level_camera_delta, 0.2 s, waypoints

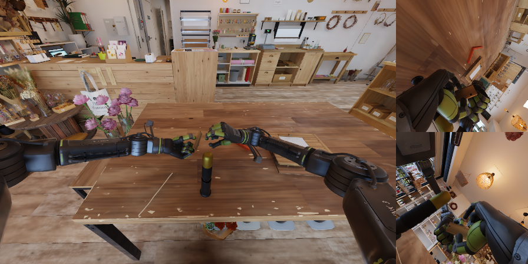R 31 348 389, -94 34 -2, -32 -88 -34, 25, tips 17 19 107, 17 74 108, 6 44 74, -10 41 66, -21 39 59. L 1 349 404, 94 -34 1, -31 -88 -35, 12, tips 17 -28 107, 17 -65 108, 7 -45 63, -11 -43 56, -22 -41 51. Base. Head -1 37. Camera 551, 0 61 79, 100 0 0

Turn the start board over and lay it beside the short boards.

R500500500500500500501t500500500i500500500m500500500r500500500l500500500 L500500500500500500488t501494497i501507497m500501500r500500500l500500500 B500500500 E501500
